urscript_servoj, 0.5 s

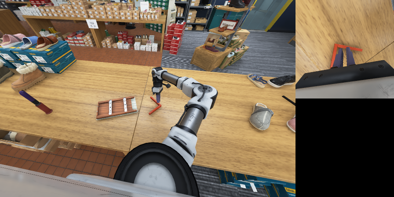R joints 35 89 -104 79 -78 99 -34, 743 4 82, -40 -15 -90, -90 25 36, 11. Torso joints 664. Base. Head 9 50. Camera 246 12 691, 64 10 -77, 16 -99 0
servoj([0.6126, 1.5609, -1.8206, 1.3755, -1.3570, 1.7269, -0.5939])
rq_move(229)
set_torso([0.664])
set_base([0.000, 0.000, 0.0000])
set_head([0.1565, 0.8715])

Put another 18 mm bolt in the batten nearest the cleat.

servoj([0.6288, 1.6107, -1.9966, 1.2011, -1.4205, 1.7921, -0.6028])
set_torso([0.669])
set_base([0.000, 0.000, 0.0001])
